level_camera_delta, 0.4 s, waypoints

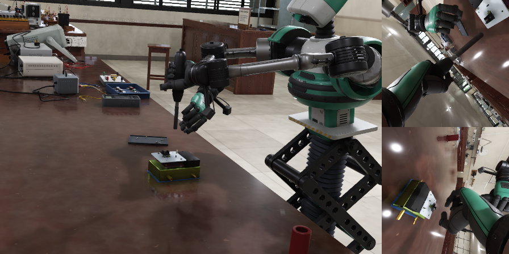R 1 406 1454, -70 67 -23, 28 -3 -96, 5, tips 18 32 108, 19 61 108, 7 44 73, -10 41 62, -21 39 58. L -77 231 1341, -96 10 25, -26 -18 -95, 0, tips 36 -63 103, 20 -36 70, 5 -35 70, -9 -30 66, -21 -29 65. Base. Camera 540, 2 26 97, 100 -8 0

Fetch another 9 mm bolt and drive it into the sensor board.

R490512497511508469501t500500499i500501500m500500501r500500503l500500500 L540513421500468499500t499498499i502493486m499490486r498490485l498488483 B500500500
